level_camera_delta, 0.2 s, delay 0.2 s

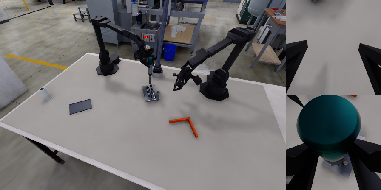R 42 520 802, 46 70 -54, -77 0 -64, 31. L 211 625 698, -30 95 10, 34 1 94, 66. Camera 738, -1 71 71, 100 2 0

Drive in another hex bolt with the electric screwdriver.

R481496488499500499495
